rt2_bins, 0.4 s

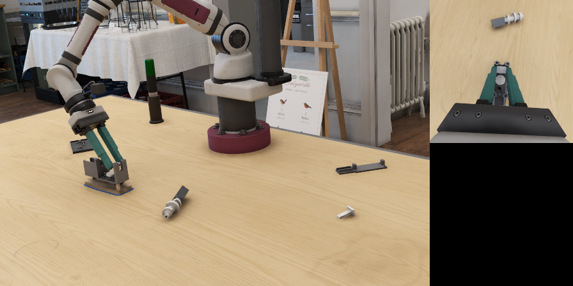R 397 4 70, -7 60 -79, 99 13 1, 20. Camera 1064 1154 505, -62 -73 -30, -74 66 -9

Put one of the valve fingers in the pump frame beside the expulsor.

0 128 128 121 124 127 128 255
